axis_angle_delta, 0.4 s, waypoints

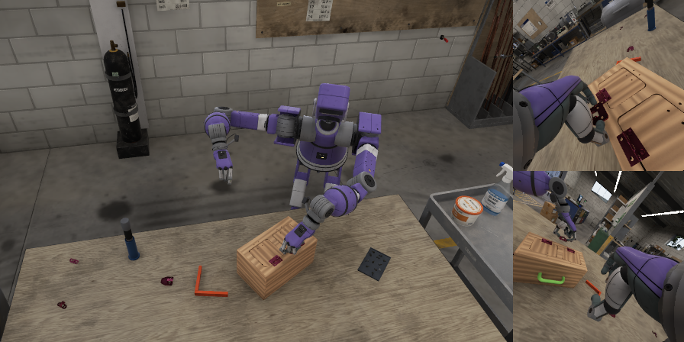R 492 -371 297, 31 15 -94, 85 40 34, 30, tips 16 16 107, 16 78 108, 6 43 75, -10 40 66. L 690 -65 188, -4 -3 -100, -76 65 1, 22, tips 16 -21 107, 17 -72 107, 6 -45 64, -10 -42 57. Base. Camera 1662 -37 1386, -75 -14 -64, -21 98 3

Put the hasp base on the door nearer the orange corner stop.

right position: -0.1 0.0 0.0; gripper: 3.0; thumb: 0.0 0.0 0.0; index: 0.0 0.0 0.0; middle: 0.0 0.0 0.0; ring: 0.0 0.0 0.0
left position: -0.1 0.0 0.1; rotation: -0.54 -0.81 0.20 0.1; gripper: 0.7; thumb: 0.0 -0.2 -0.1; index: 0.0 0.4 -0.1; middle: 0.0 0.0 0.0; ring: 0.0 0.0 0.0
base: 1.5 -3.8 -4.3
